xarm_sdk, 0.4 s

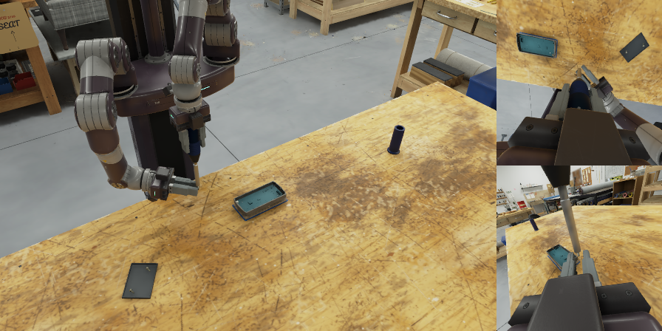R 405 -110 911, 61 78 -15, 79 -61 0, 16. L 413 -101 1079, 0 0 -100, 0 -100 0, 37. Base. Camera 1256 -453 1767, -65 41 -65, 53 85 0
right.set_servo_cartesian([405.2, -109.6, 911.1, -179.7, -81.5, 51.9])
right.set_gripper_position(143)
left.set_servo_cartesian([413.1, -100.6, 1078.8, -179.9, -0.1, 0.2])
left.set_gripper_position(335)
base.move(0.0, 0.0, 0.0)

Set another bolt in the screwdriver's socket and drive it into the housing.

right.set_servo_cartesian([397.3, -130.3, 912.7, -151.6, -77.6, 24.2])
left.set_servo_cartesian([412.9, -100.7, 1080.1, -179.9, -0.2, 0.2])
left.set_gripper_position(248)
base.move(-0.1, -0.1, 0.0)
